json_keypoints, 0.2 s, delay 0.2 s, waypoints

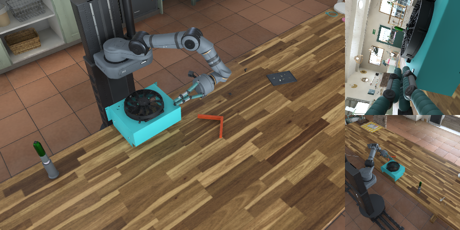R 555 38 163, 0 -100 -7, -87 3 -50, 5. Base. Camera 1433 -597 1205, -57 39 -72, 60 80 -4
{"arm": {"points": [554.7, 157.4, 170.7, 565.9, 37.3, 168.9, 544.4, 38.0, 156.6]}, "base": [0.0, 0.0, 0.000]}

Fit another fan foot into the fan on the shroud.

{"arm": {"points": [554.0, 158.0, 166.9, 564.5, 37.9, 164.6, 544.5, 38.6, 153.2]}, "base": [0.0, 0.3, -0.001]}
